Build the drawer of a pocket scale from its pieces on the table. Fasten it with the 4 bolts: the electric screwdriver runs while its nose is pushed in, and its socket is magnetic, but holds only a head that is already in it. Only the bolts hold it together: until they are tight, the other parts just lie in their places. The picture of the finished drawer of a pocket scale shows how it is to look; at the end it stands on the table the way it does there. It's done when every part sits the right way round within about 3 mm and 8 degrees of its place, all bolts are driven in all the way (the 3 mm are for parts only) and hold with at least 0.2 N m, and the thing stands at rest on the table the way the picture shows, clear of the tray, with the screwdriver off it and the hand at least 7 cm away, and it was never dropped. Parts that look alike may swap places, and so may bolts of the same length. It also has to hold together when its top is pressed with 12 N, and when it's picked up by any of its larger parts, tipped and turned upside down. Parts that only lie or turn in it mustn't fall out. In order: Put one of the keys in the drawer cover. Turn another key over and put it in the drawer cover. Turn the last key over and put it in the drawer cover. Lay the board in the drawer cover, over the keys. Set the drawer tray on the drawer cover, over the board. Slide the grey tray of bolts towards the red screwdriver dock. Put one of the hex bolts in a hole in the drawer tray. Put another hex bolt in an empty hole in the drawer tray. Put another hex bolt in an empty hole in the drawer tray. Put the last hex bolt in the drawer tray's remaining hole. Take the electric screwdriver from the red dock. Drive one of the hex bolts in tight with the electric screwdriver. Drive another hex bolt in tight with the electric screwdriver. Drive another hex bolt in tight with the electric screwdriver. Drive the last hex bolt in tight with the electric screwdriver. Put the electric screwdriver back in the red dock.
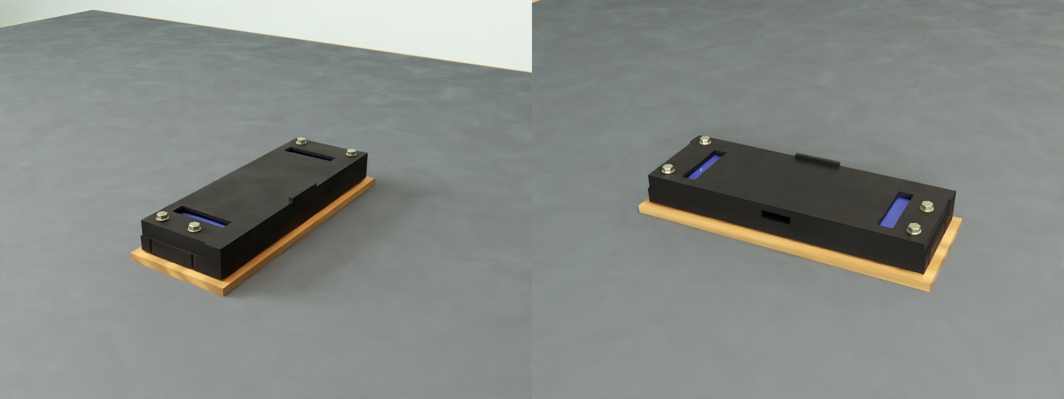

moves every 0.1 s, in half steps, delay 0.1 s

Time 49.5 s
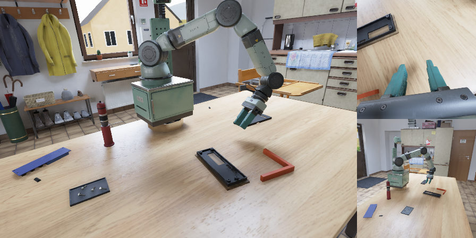C522 R559592451438576480479508597041e549479473

R512500600504510517500
R508500603504512516500
R504498600502512516500
R502498602501510514500
R499500605501510514500
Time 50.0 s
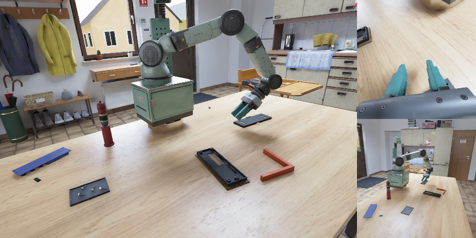C522 R560592478426566488487504599041e554487484

R493500600503508512500
R487500600503508512500
R483500599503508512500
R481500599502508510500
R478500598502506508500
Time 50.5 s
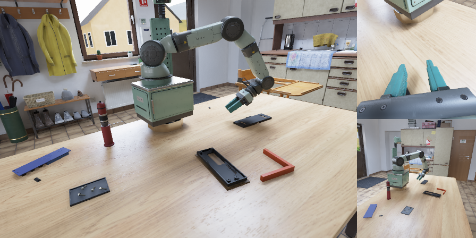C522 R557592504419558495494501600041e556492495

R478502596502506508500
R475502599501504506500
R475500599501504504500
R473500599501502504500
R474502595
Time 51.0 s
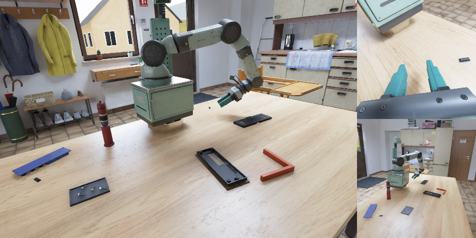C522 R550592530416554498498501600041e556494507

R472502595
R470500598500502500500
R471504591
R474516580
R479526565
